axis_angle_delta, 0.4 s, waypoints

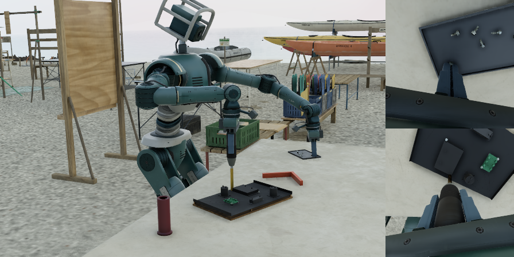R 404 -353 938, 0 0 -100, 26 -97 0, 36. L 567 288 776, 7 3 -100, -31 95 0, 2. Base. Camera 1062 -1982 1379, -44 88 -20, 90 44 -3

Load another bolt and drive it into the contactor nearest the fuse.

right position: -0.1 -0.1 -0.3; rotation: 0.04 -0.37 0.93 0.6; gripper: 0.0
left position: 0.0 0.0 -0.1; gripper: 0.0
base: 0.0 0.0 0.0
